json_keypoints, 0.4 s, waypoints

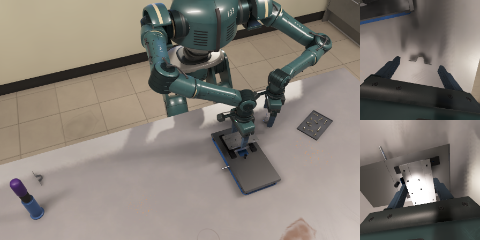R 451 -25 81, 0 1 -100, -100 0 0, 67. L 366 166 50, -1 -1 -100, -92 39 0, 98. Base. Camera 1117 -523 1091, -62 23 -75, 36 93 0
{"right": {"points": [451.6, -26.9, 201.0, 494.4, -25.5, 80.8, 407.7, -25.5, 81.2]}, "left": {"points": [366.5, 166.5, 170.0, 311.5, 188.9, 50.1, 420.1, 142.7, 49.8]}, "base": [0.0, 0.0, 0.000]}

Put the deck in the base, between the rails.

{"right": {"points": [450.4, -25.5, 193.9, 488.3, -24.0, 73.8, 411.6, -24.0, 74.1]}, "left": {"points": [366.4, 166.5, 170.0, 311.4, 188.9, 50.2, 420.1, 142.7, 49.9]}, "base": [-0.1, 0.2, 0.000]}
